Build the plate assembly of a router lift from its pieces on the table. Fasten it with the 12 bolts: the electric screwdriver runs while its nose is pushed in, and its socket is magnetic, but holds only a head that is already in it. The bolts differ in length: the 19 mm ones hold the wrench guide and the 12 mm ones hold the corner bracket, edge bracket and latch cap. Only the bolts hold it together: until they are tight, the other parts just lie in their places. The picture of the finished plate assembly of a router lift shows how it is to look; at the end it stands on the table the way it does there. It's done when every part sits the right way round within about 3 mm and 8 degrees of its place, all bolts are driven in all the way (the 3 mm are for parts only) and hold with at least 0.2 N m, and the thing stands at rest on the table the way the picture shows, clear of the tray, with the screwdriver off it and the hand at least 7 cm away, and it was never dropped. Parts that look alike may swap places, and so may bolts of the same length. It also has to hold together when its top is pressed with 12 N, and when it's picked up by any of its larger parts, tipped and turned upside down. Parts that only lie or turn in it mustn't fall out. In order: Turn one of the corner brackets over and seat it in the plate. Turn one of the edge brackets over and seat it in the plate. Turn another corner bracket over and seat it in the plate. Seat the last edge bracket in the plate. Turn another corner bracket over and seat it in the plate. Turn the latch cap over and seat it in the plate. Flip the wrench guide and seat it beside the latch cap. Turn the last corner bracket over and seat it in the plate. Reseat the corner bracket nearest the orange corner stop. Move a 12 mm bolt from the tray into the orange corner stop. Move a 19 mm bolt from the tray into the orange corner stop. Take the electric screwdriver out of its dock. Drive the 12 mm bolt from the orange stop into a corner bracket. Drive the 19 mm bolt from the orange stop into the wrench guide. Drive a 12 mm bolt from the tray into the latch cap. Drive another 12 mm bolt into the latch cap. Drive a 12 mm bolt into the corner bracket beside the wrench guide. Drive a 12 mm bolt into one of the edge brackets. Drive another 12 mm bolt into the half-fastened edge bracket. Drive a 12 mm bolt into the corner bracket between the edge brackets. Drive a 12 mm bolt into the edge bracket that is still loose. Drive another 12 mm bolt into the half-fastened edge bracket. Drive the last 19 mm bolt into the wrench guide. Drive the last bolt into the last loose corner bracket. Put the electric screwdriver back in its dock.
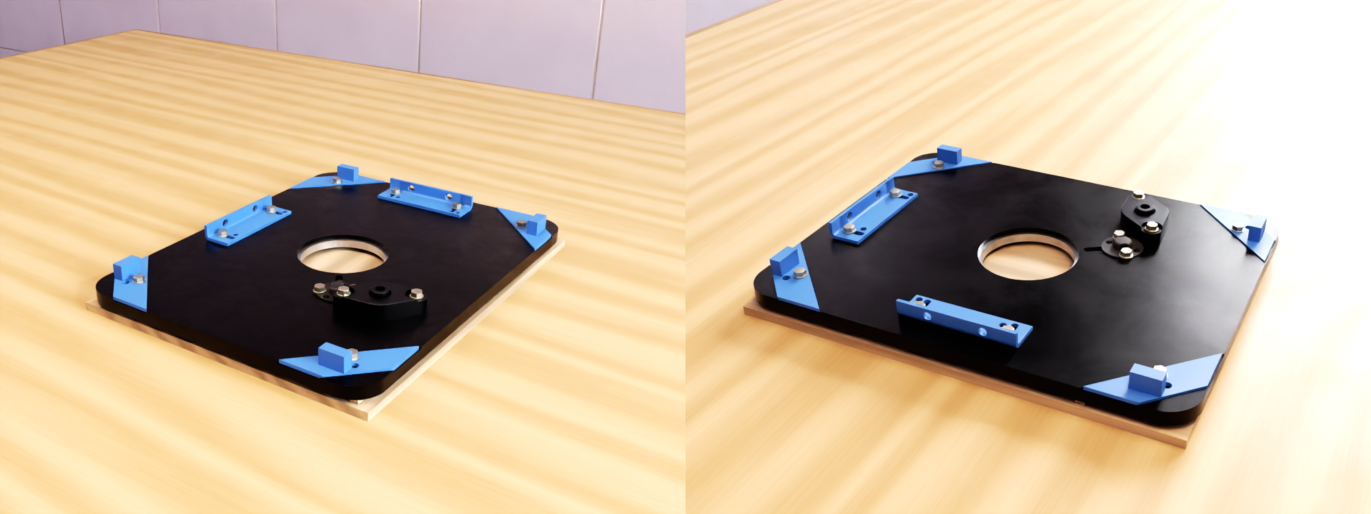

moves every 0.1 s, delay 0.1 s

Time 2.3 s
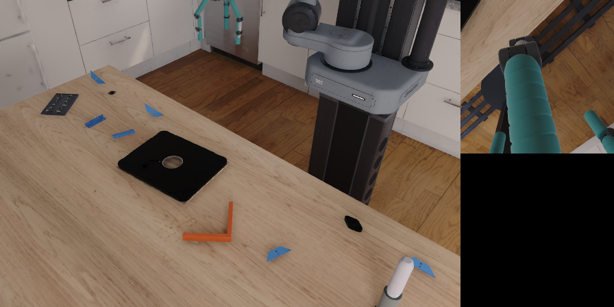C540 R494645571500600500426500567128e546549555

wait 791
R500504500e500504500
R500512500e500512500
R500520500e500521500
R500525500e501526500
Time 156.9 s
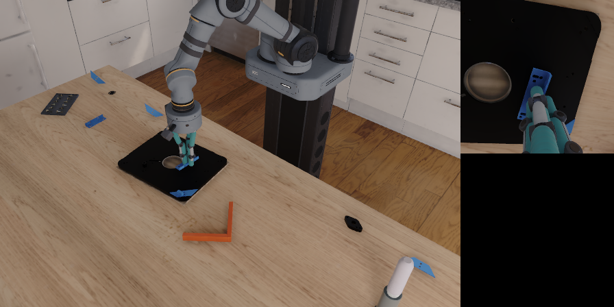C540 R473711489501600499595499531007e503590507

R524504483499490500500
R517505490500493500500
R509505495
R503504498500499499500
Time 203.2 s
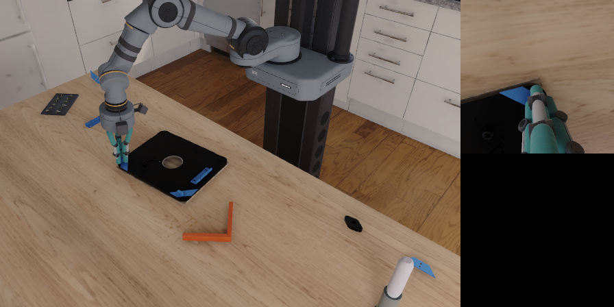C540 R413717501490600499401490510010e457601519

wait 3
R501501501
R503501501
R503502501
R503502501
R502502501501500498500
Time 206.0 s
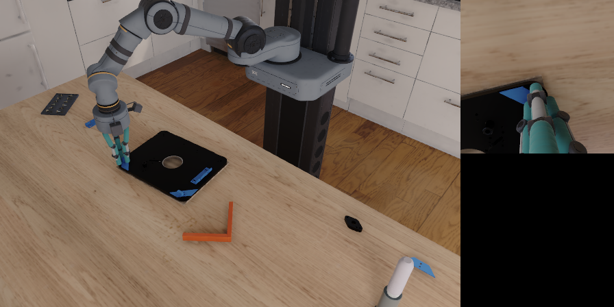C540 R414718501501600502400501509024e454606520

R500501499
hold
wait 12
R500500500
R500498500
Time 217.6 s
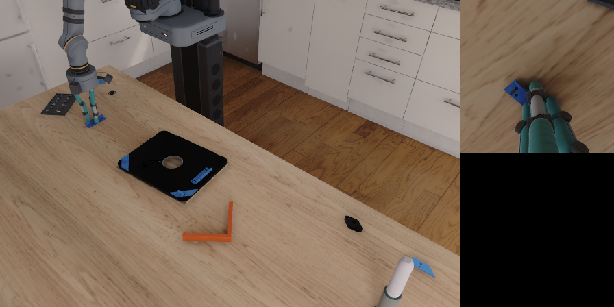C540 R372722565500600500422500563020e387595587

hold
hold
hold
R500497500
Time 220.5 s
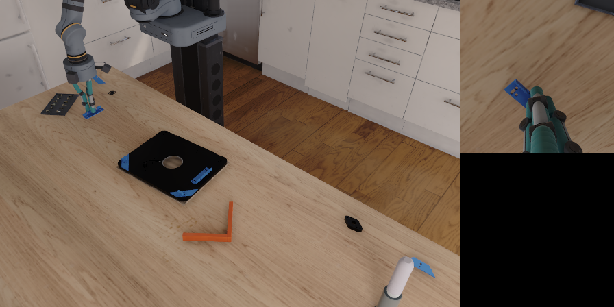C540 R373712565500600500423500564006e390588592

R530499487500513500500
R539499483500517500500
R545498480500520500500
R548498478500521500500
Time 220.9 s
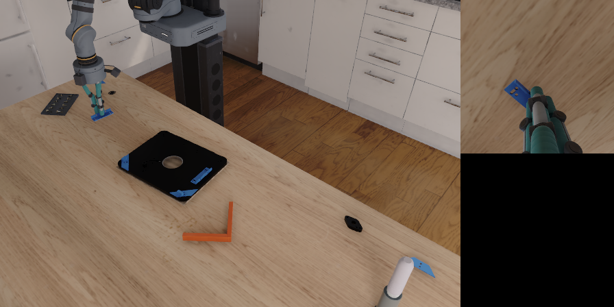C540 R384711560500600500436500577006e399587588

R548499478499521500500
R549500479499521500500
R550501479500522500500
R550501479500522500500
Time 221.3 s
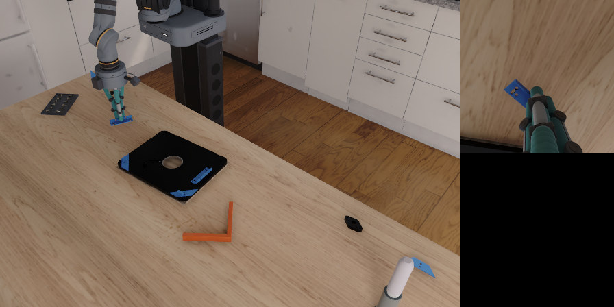C540 R408711549499600500467500594006e419589581

R548501479499521500500
R548500478499521500500
R548499477499522499500
R550498476499522499500
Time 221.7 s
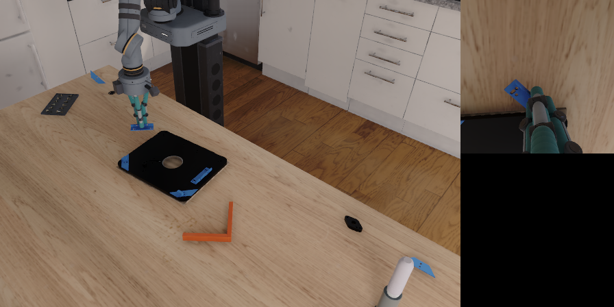C540 R429711540499600500498500600006e435593577

R549498477499521500500
R549498478499521500500
R548499479499521499500
R545500481499521499500
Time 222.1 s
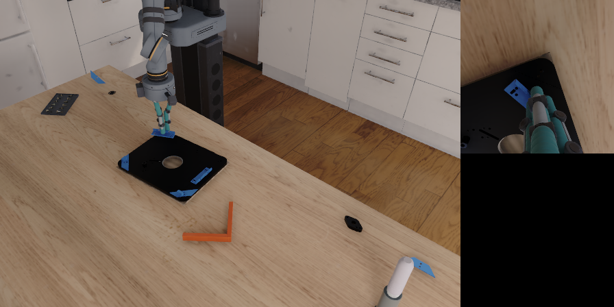C540 R450710530499600500530501595006e449599574

R541502483499519500500
R534504486499515500500
R525505489499511499500
R514505493499506499500
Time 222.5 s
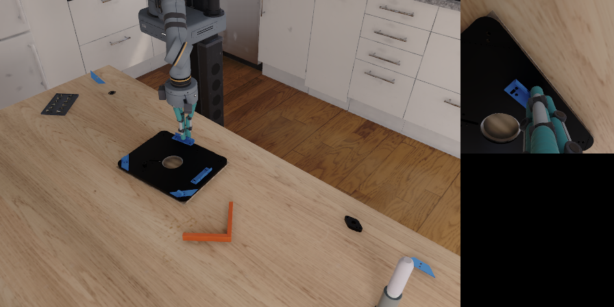C540 R465711524499600500552501586006e457605573

R506505497
R501504499500501500500
hold
hold
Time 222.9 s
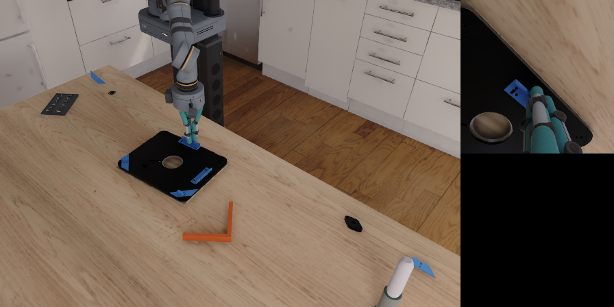C540 R469713522499600500557501582006e459608572

hold
R500499500
hold
hold
hold
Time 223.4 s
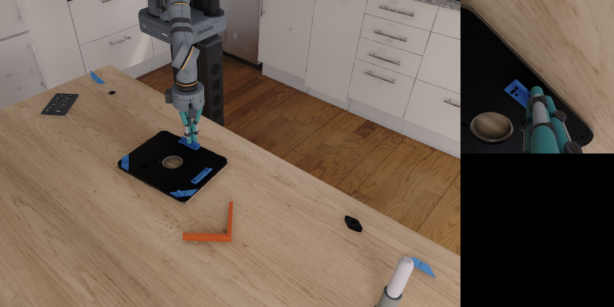C540 R469713522499600499557501582006e459608572

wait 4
R501502500
R502504501
R502505502499501500500
R500505502
R499504501
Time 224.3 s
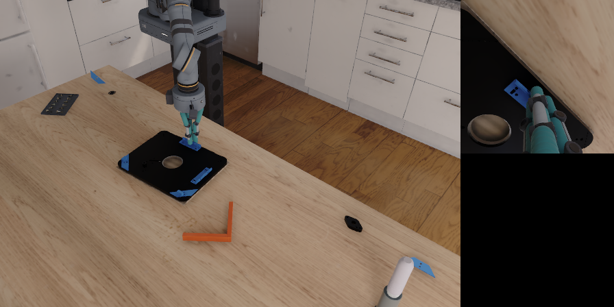C540 R469715523499600499558502582006e460608572

R500503499
R501502499
R501502500
R500502500
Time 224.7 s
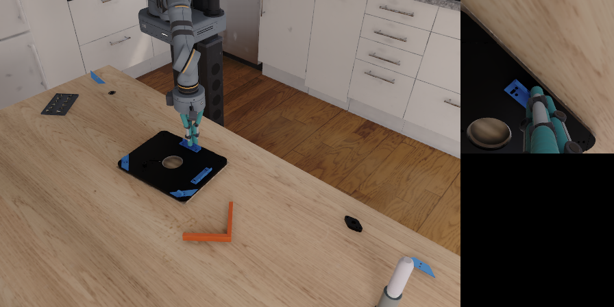C540 R469716522499600499558502582006e460609571

hold
R499501500
R500501500
R500502500
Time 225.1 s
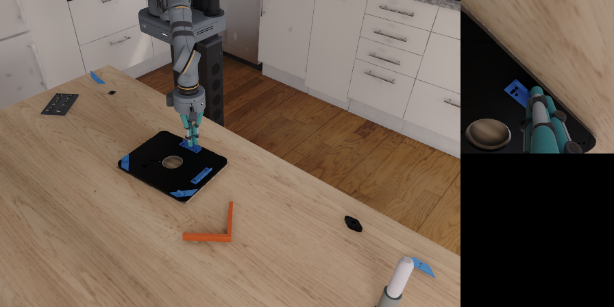C540 R469717522499600499558502582006e460610571

hold
R500500500
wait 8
R499501499
R500502498
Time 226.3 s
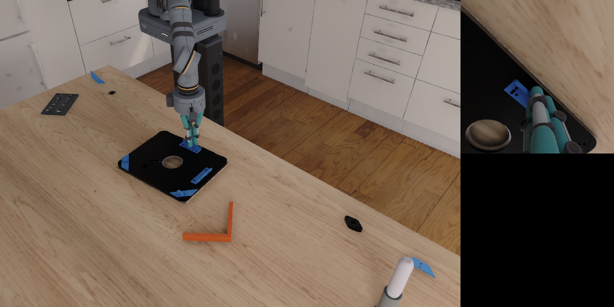C540 R469717522499600499558502582006e460610571

R501502498
R502502499
R503502499
R503503501
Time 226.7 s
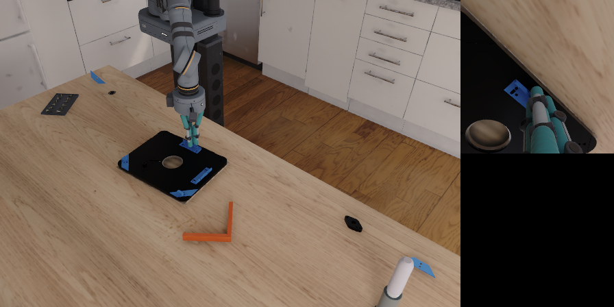C540 R469717522499600499558501582006e460610571

R502503502
R501503502
R500503503
R499503502
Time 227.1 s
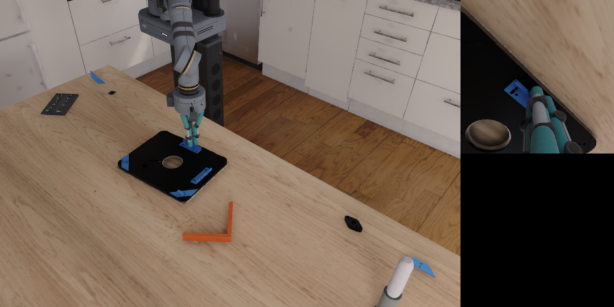C540 R469717523499600498558502582006e460609571

R499503500
R499503499
R499503498
R499503499
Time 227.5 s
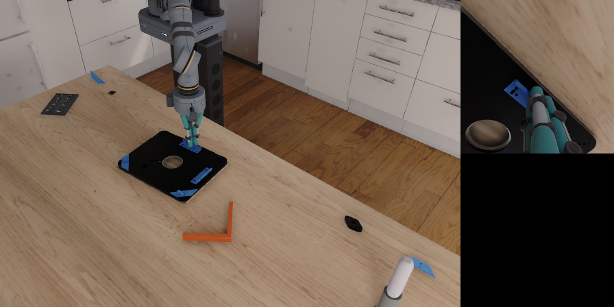C540 R469717522499600498558502582006e460610571

R500503500
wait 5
R500503500500500500513
hold
hold
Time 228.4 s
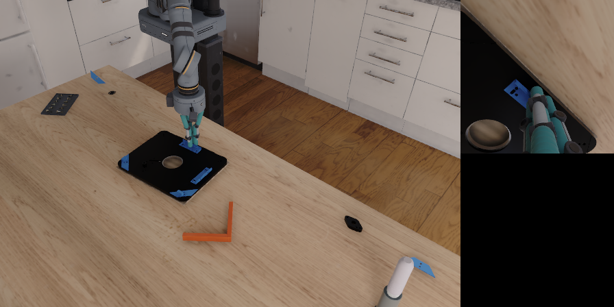C540 R469718522499600498558502582012e460610571

hold
hold
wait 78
R500501500
R501499500
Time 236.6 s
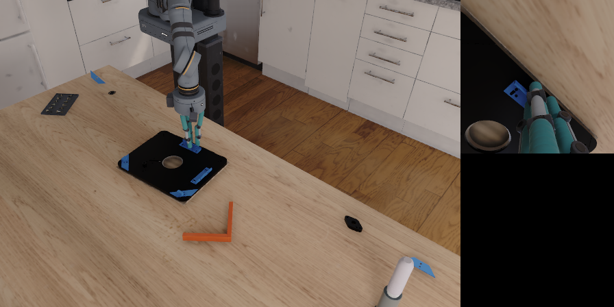C540 R469718522499600498558502582019e460610571

R501496500
R500491501
R497488504501501500500
R491488509501503500500
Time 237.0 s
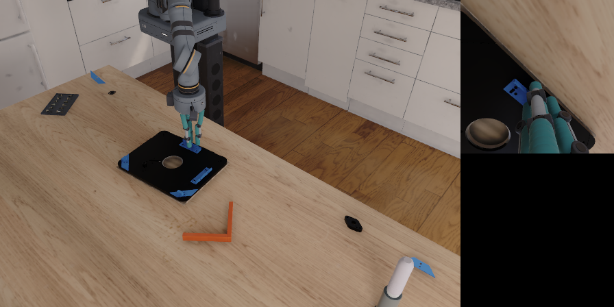C540 R469715523499600498558502582020e460607572

R484492515500505500530
R475496523500508500500
R468499531501510500500
R464501535501512500500
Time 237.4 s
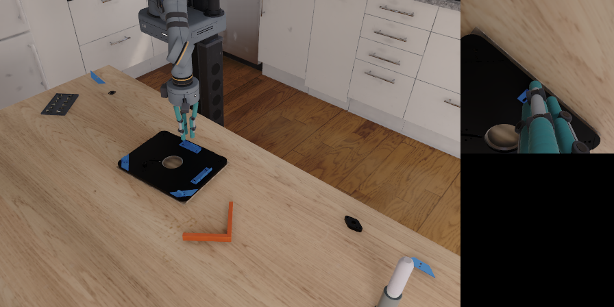C540 R461712531499600499565502576030e454598576

R463503537501512500500
R464504538501512500500
R464504538501513500500
R463503537501513500500
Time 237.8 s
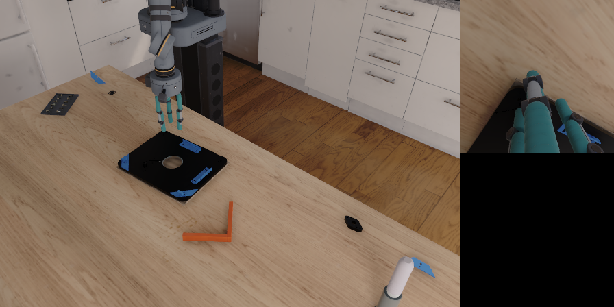C540 R446713547500600499578501563050e445590581

R463503535502512500500
R467503531502510500500
R473502526501508501500
R481501519501506501500
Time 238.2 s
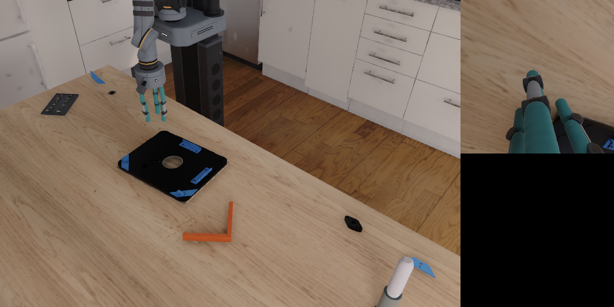C540 R431715561500600499587500549050e434586585

R489500513501504500500
R495500506
hold
hold
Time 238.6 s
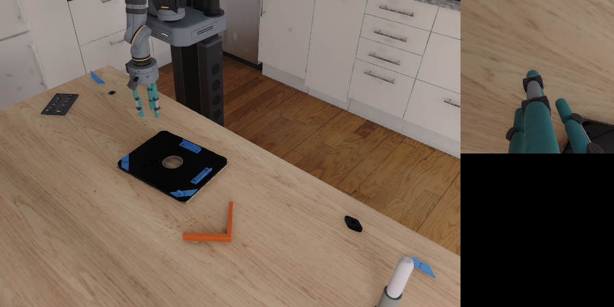C540 R427715566500600500589500545050e432586586

hold
hold
B500499500
B500492500
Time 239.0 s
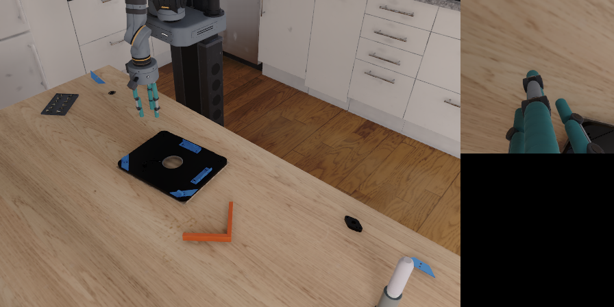C540 R427715566500600500590500545050e432586586

B500480500
B500468499
B499457499
B499448499
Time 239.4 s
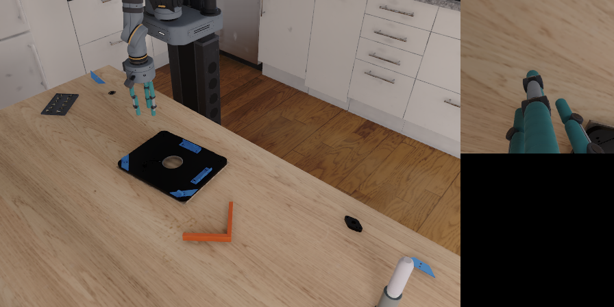C540 R420715572500600500590500545050e423586595

B500441499
B500437499
B500436499
B500436499
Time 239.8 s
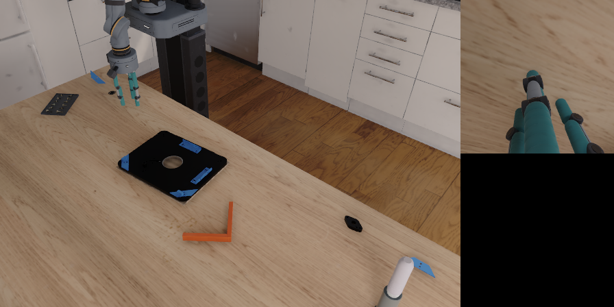C540 R400715590500600500590500544050e403586612

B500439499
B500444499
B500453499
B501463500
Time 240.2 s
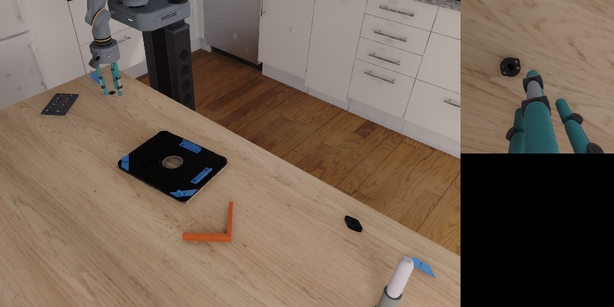C540 R381715607500600500590500544050e384586629

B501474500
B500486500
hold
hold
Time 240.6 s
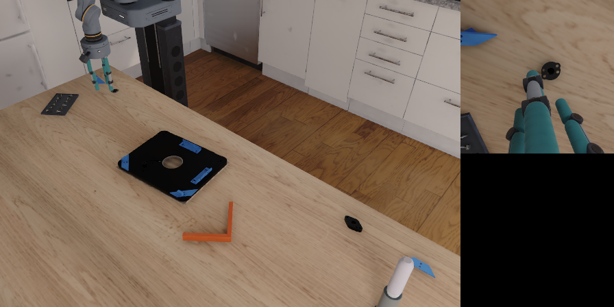C540 R373715614501600500590500544050e379586634

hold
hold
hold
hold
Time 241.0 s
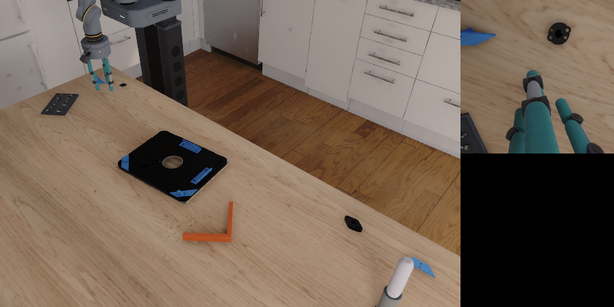C540 R374715613500600500590500544050e379586634

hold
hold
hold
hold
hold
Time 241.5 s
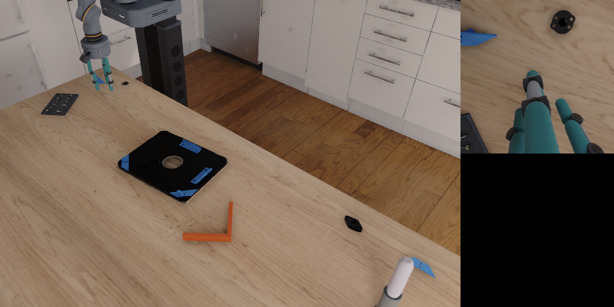C540 R374715613500600500590500544050e379586634

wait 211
R500500500500499500492
R499499501501496499500
R497497503502491499500
R493495505503482498500
R490493508504474496500
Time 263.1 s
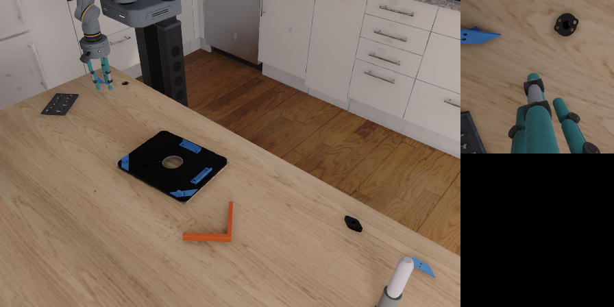C540 R373714614501600502585498553042e377585634

R487492510504466494500
R485491510504461492500
R484491511504458490500
R485492512504458489500
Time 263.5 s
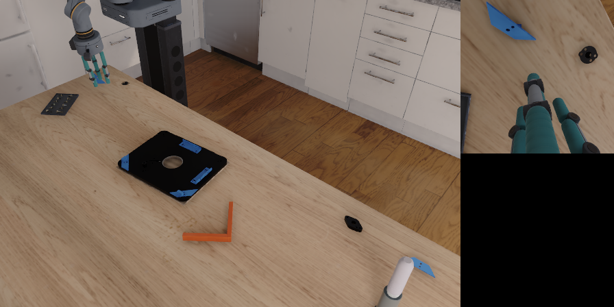C540 R367710618507599510546487588042e368583635

R485495512503459488500
R485498512501459487500
R485499512499459485500
R486499512498459483500
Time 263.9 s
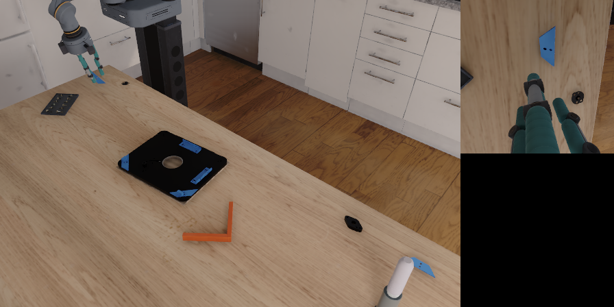C540 R361708624515597521485482597042e358585635

R486500511497459482500
R486500511496460481500
R485500511494461480500
R485499511492461479500
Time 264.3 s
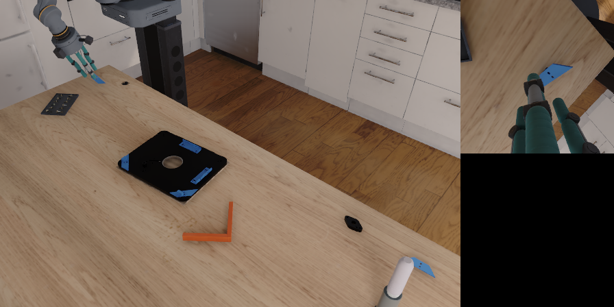C540 R354708628526592528429498571042e346589634

R485498511490462479500
R486498511489464479500
R488498510490468480500
R489498509491473483500
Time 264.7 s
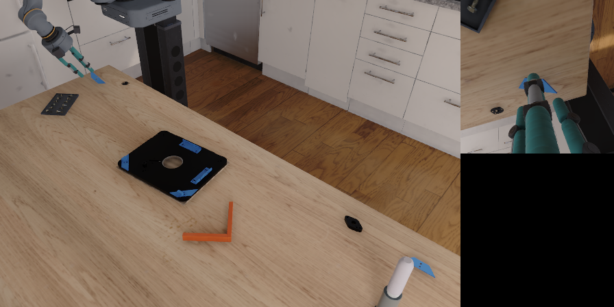C540 R349707633536587532408528528042e337592635

R492498506492481487500
R495499503495487491500
R498500501497493496500
R500500500499498499500
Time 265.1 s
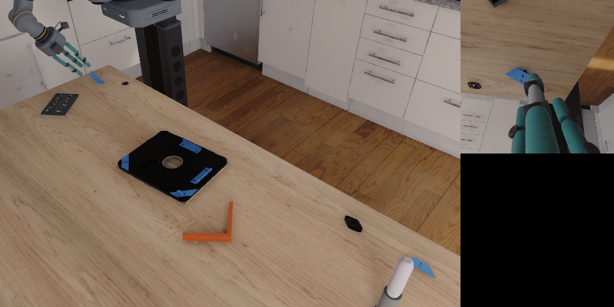C540 R345706635543583535412548495042e330595636

hold
hold
hold
hold
hold
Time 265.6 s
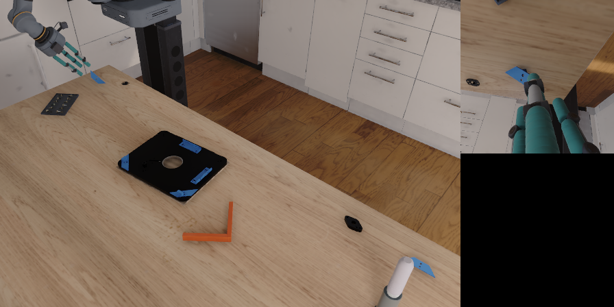C540 R345706635543583535413548493042e330595636

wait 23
R502503502
R504508504
R508514506501501500500
R510520509
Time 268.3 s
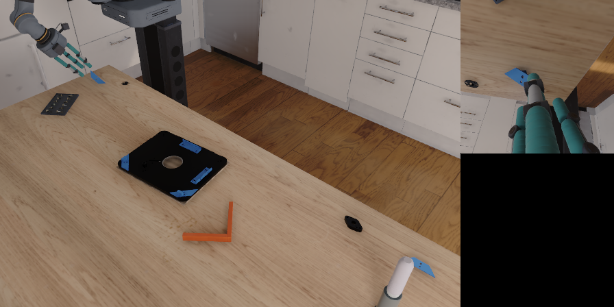C540 R347710637544583535413549494042e330597635

R510520509500501500500
R509517508
R506511505
R503507503
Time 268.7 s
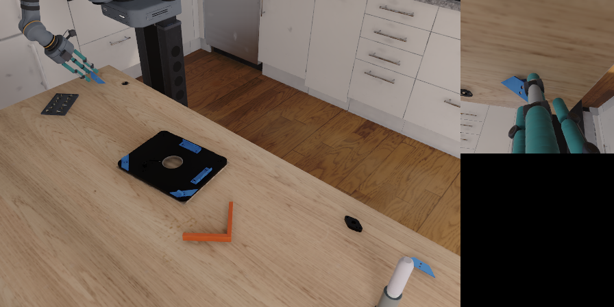C540 R351717640544582535413549495042e330601633

R501503501
hold
hold
R500500500500500500483
hold
